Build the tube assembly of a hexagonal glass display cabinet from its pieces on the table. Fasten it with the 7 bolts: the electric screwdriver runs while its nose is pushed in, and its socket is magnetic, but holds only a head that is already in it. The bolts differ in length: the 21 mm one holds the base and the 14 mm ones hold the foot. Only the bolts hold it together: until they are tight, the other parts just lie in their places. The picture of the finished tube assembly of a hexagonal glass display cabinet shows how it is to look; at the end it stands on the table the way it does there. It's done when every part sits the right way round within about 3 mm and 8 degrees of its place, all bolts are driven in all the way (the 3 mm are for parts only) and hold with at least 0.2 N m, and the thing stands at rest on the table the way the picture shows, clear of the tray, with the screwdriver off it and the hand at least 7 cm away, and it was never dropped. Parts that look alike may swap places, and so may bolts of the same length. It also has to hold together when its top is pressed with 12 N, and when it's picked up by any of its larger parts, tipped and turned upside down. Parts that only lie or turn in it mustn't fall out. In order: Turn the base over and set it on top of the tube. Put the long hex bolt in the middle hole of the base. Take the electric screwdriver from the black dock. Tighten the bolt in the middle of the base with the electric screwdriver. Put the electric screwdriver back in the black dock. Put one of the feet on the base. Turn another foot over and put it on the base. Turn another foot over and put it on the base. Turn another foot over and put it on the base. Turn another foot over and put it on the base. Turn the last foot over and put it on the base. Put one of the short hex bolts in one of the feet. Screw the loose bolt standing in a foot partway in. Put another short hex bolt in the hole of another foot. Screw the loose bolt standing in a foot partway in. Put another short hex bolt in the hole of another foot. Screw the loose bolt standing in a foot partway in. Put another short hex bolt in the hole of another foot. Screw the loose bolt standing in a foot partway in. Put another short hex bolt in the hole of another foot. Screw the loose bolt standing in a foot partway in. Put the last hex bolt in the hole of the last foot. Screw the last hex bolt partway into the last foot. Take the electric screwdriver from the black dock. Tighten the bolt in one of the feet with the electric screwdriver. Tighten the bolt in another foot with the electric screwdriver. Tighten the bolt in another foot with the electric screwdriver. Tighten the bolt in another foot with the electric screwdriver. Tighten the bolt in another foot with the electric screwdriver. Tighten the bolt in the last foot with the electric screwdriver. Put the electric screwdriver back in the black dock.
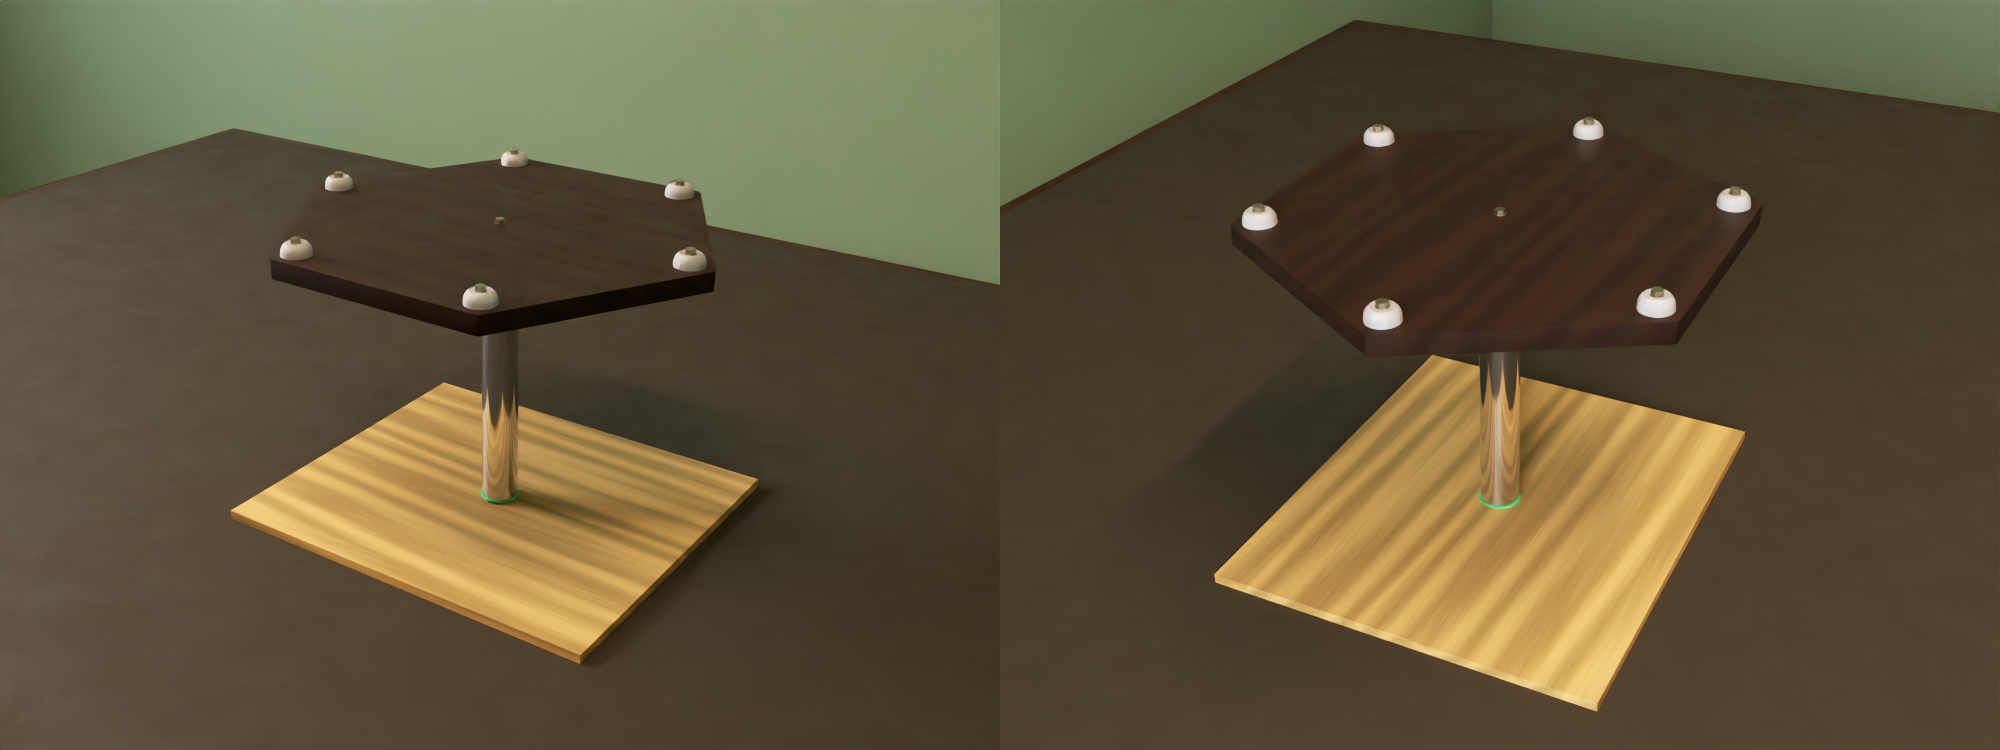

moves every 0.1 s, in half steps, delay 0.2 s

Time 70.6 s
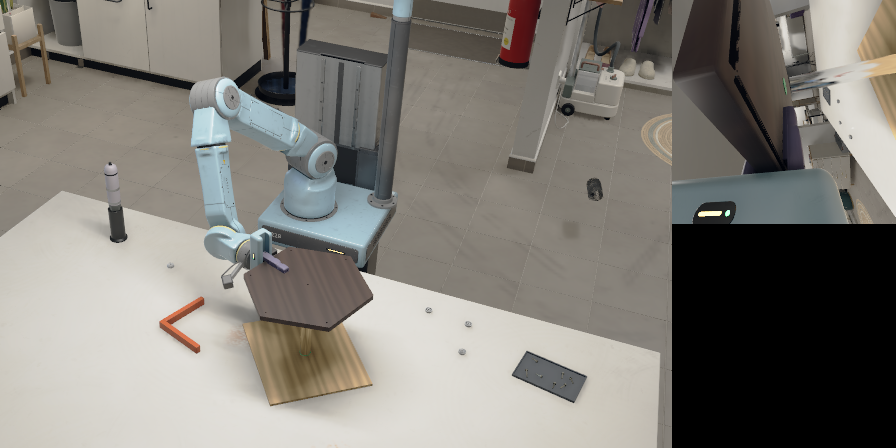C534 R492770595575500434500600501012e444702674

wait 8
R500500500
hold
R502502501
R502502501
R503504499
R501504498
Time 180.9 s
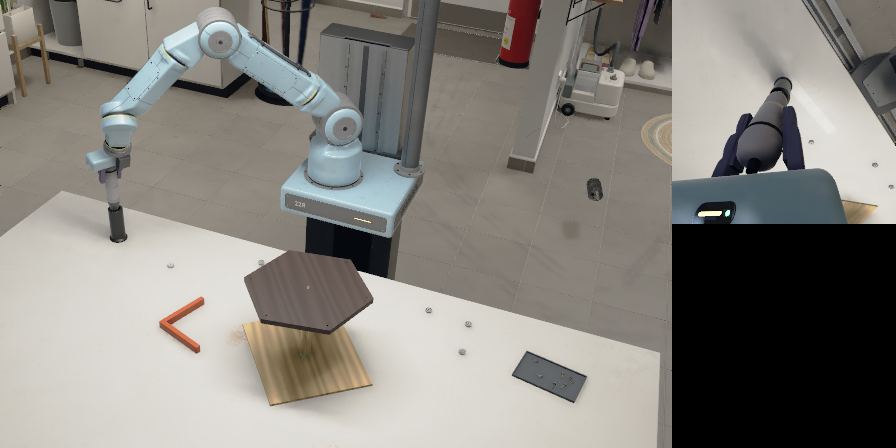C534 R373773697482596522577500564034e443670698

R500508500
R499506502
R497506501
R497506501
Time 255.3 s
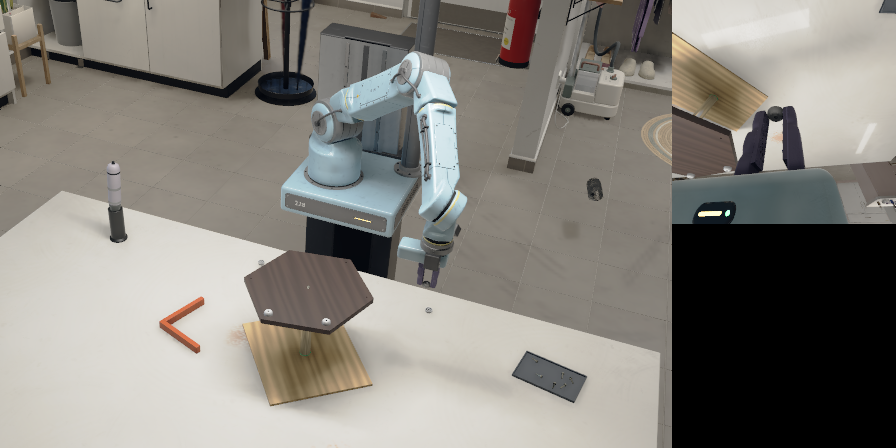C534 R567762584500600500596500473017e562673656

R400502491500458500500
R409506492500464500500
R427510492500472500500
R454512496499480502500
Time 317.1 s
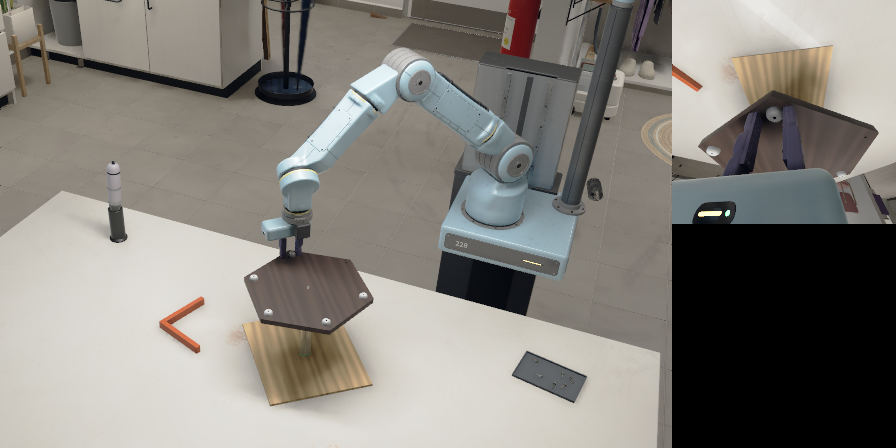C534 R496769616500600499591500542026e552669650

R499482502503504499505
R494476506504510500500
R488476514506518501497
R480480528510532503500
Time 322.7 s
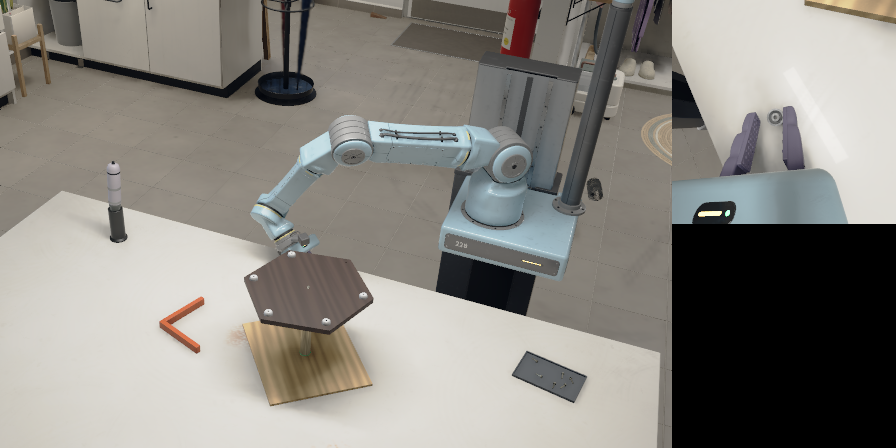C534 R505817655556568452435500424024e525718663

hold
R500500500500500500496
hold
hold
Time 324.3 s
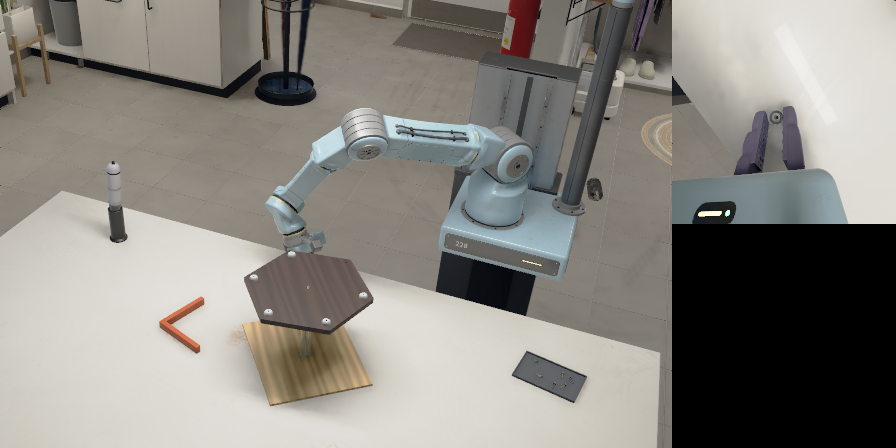C534 R505816655533590471435499424018e533706647

R498502499533500540500
R500502500534500539500
R500500500534500539500
R499500502531500539500e555508432
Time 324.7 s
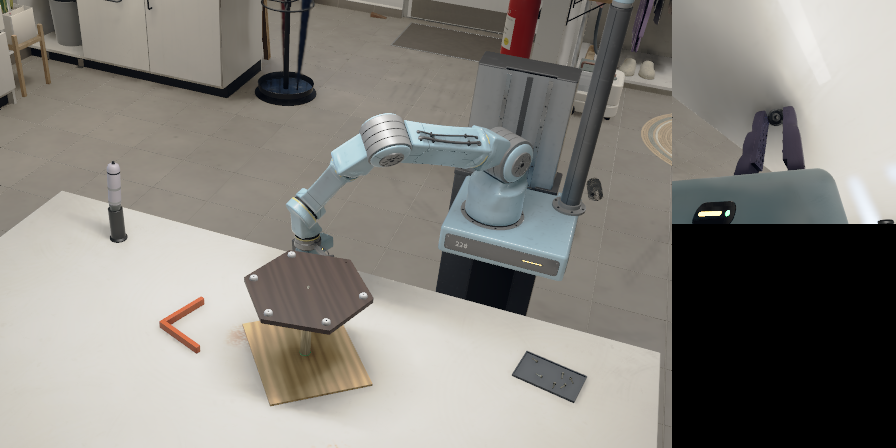C534 R505816655505600494435499424018e544701630

R500502500530500537500
R504504497526500528500e553532436
R508506493514500517500
R512506491500500500500
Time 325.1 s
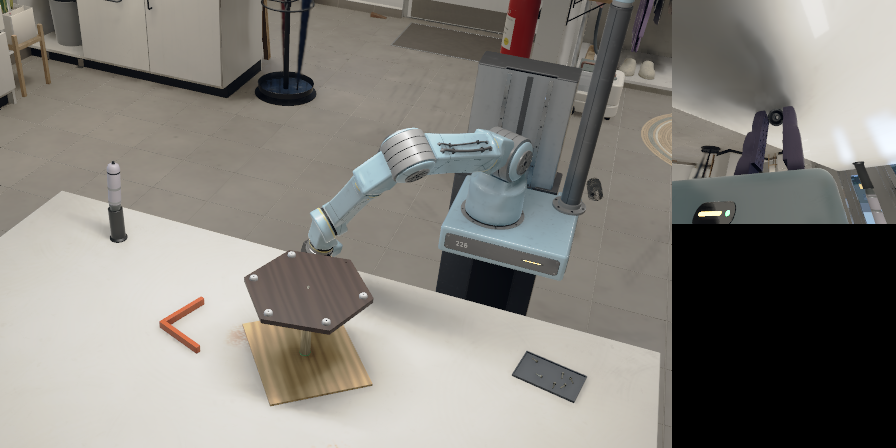C534 R504816655478596518435499424018e555702616

R516508488488500484500
R514506487478500474500
R516508484471500466500
R514508487471500466500
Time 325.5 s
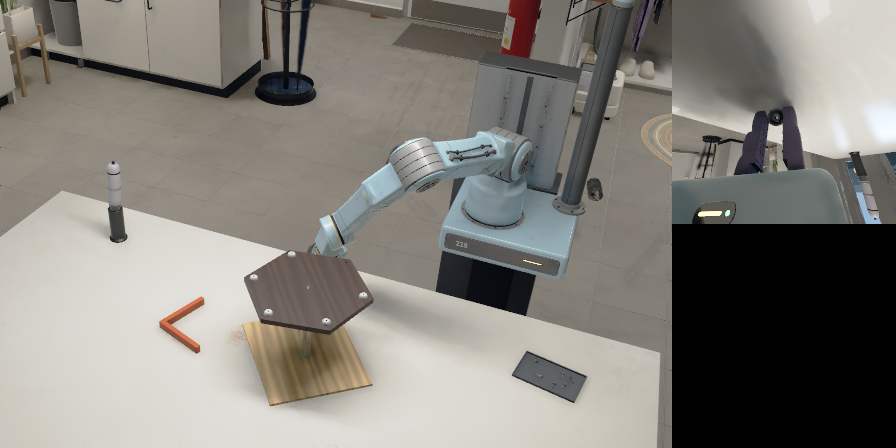C534 R507817654476595521435500424018e558703613

R509504491478500474500
R507504495486500483500
R504502497
R501502498497500496514
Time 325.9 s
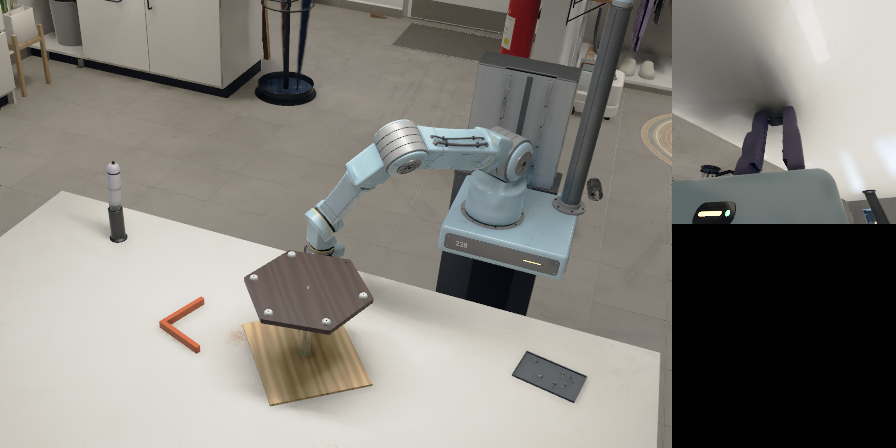C534 R509818651497600503435500424018e549700624

R500502500498500499506
R499502502500500500500
R500500500
hold
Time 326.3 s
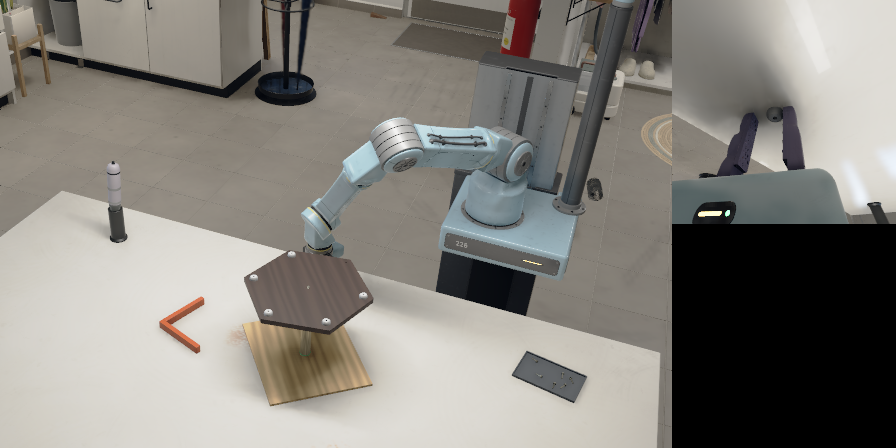C534 R510818651500600499435500424028e548700625

R498500499
hold
R499500497
hold
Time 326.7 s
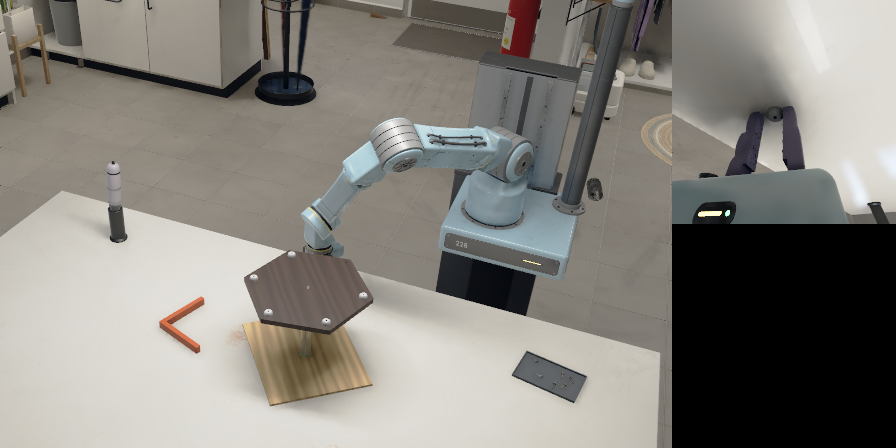C534 R510818651500600500435500424024e548700625

R500500500
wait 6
R502500501
R502498501500498500492
hold
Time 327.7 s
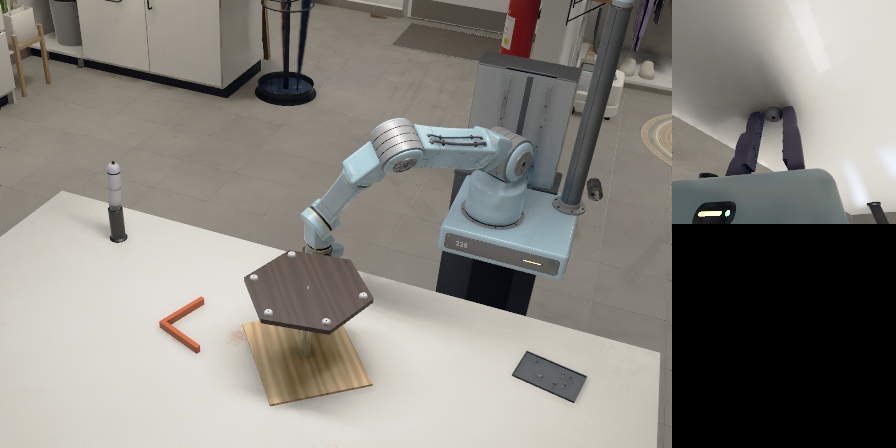C534 R509818651500600500435500424024e548700625

R500500500500500500500
R500502500500500500496
hold
hold
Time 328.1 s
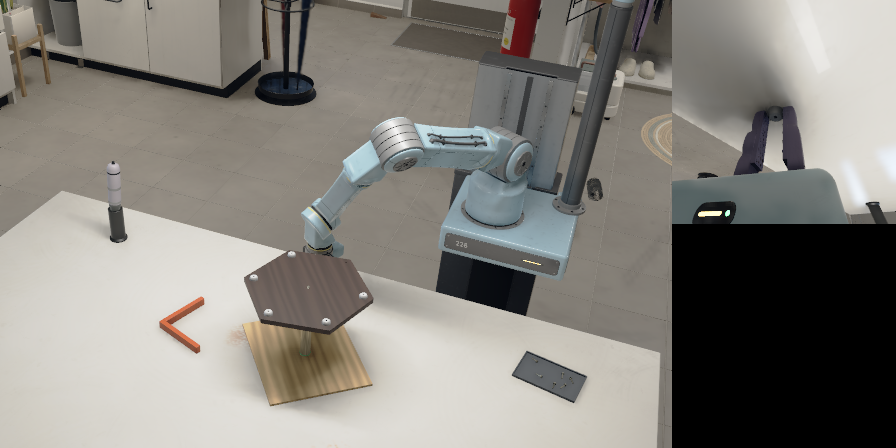C534 R510818651500600500435500424018e548700625

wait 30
R500498500
R500492500
R501478498500498500500
R501462494500492500500
R503446490500482500500
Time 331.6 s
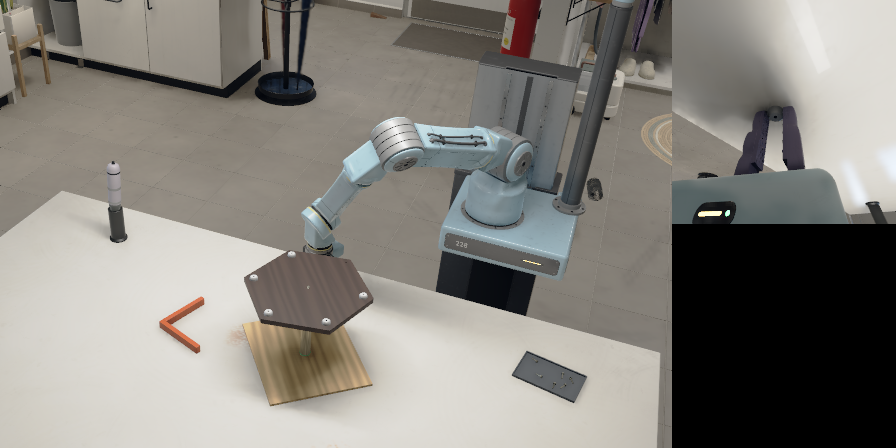C534 R510817651500600500436500424017e548699625

R506430485500470500500
R507416479500458500500
R509408475500448500500
R510406473500444500500
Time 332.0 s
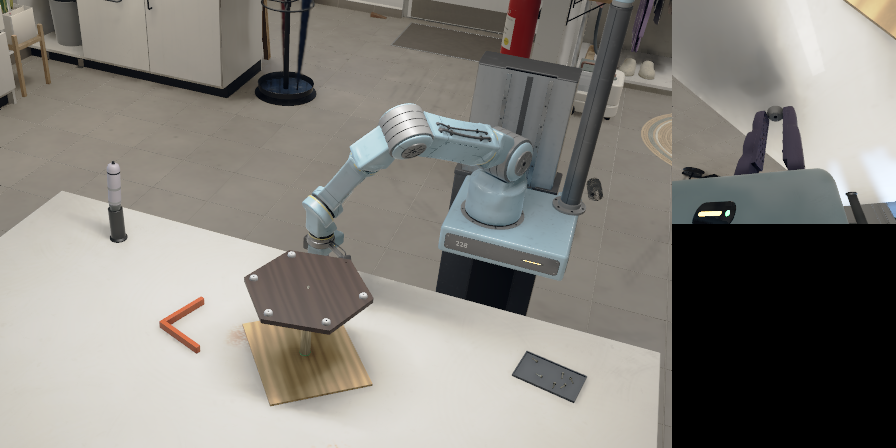C534 R510806649500600500446500416017e553689626

R511406472500442500500
R512408470501442498500e554436513
R512406470501442498500
R512412465500442500500
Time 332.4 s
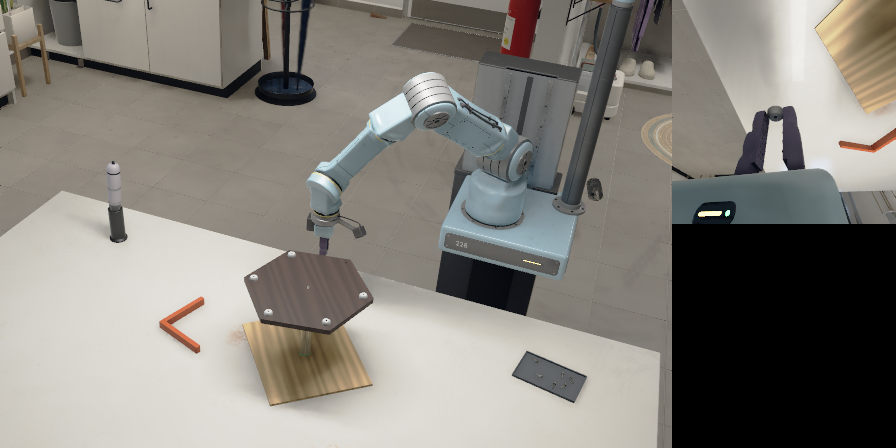C534 R513786643500600500485499401017e564673629

R516424458500442500500
R522446446500444500500
R526466430500444500500
R530482419500442500500
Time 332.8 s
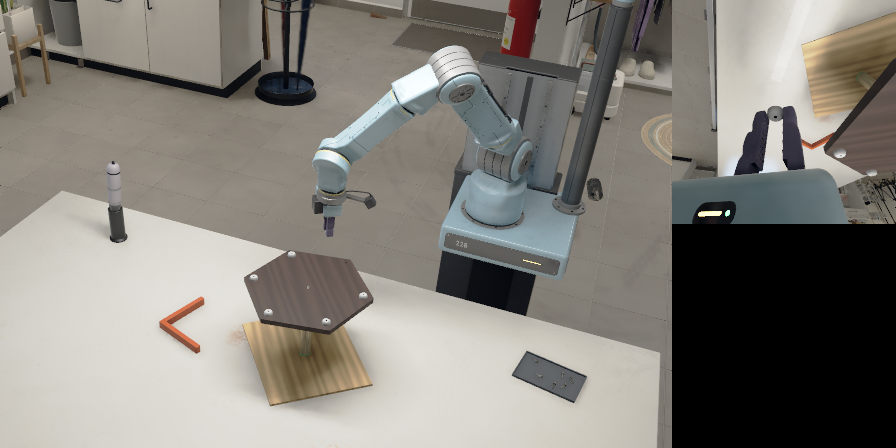C534 R515767636500600500529500404017e575660633

R534496412500444500500
R529504420500452500500
R524508435498460499500
R517512452498472499500
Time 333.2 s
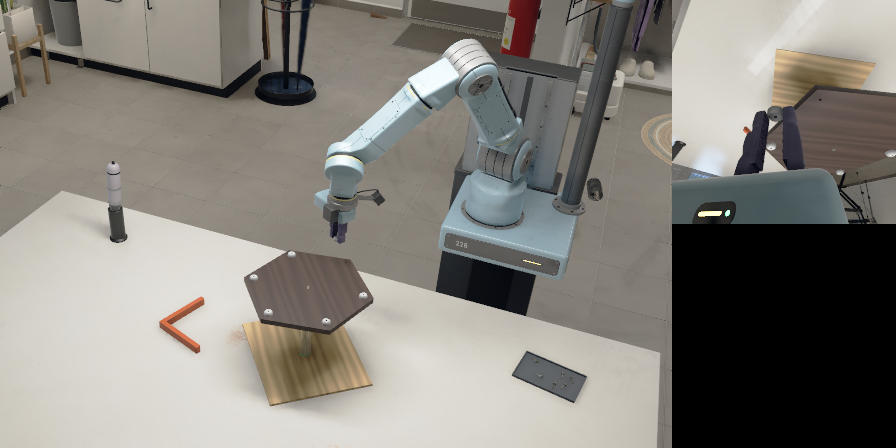C534 R522762619500600500566500425017e582657632

R509514475500484500500
R505510491
R502504496
Re504504493
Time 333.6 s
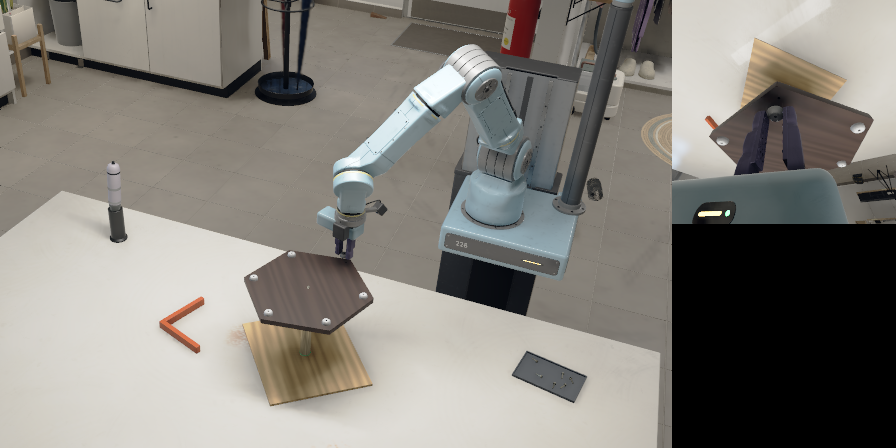C534 R525764608500600500581500441017e583659629

hold
hold
R499500502
hold
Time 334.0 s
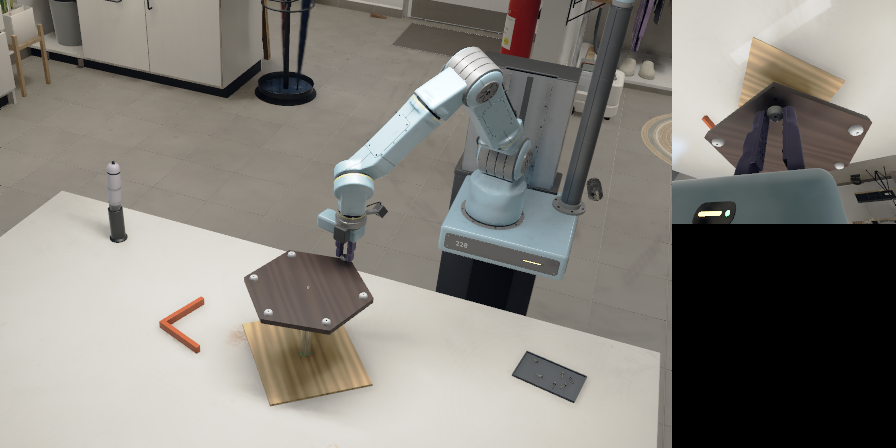C534 R526765608500600500581500442017e583659628

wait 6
R500506500
R500512500
R501514498
R501514498
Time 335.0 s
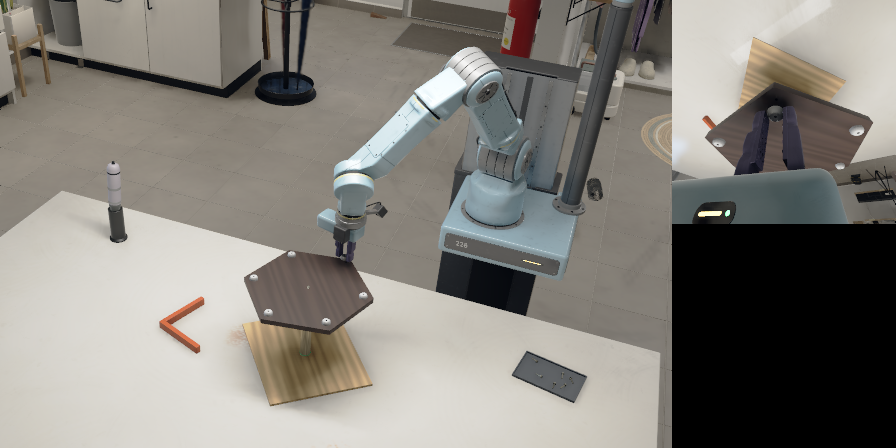C534 R526765608500600500581500442017e583660628

hold
hold
R500500500
hold
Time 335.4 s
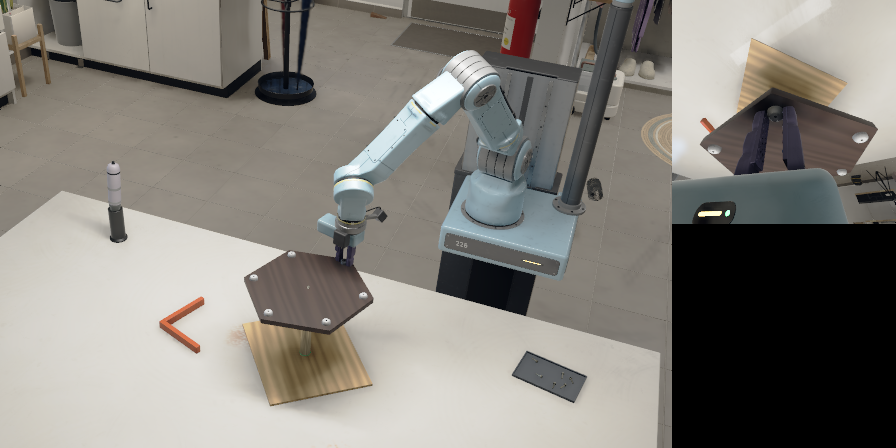C534 R526768608500600500581500442017e582661627

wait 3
R500502500
hold
R500504500
R500506500
R500506500
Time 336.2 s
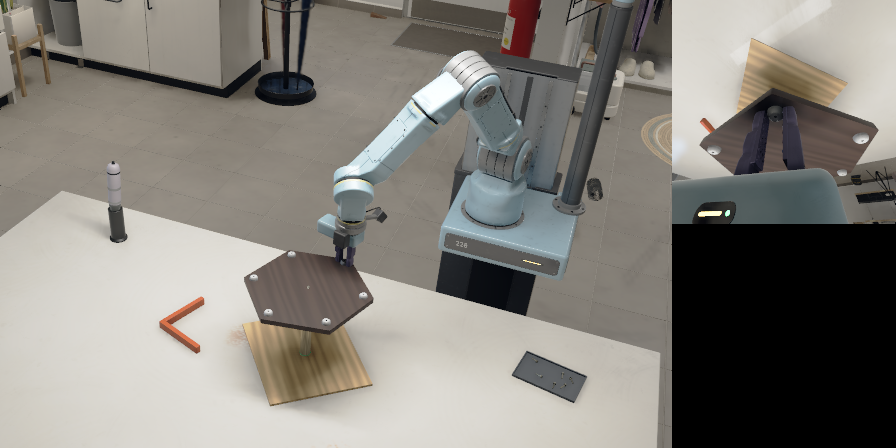C534 R526768608500600500581500442017e582661627

R500500500
hold
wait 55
R500500500500500500515
R500500500500500500508
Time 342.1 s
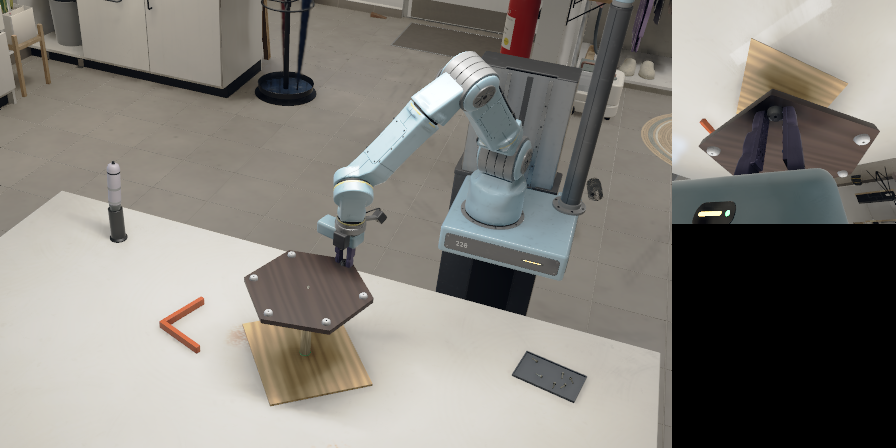C534 R526769608500600500581500442017e582661626

hold
hold
hold
R503498499
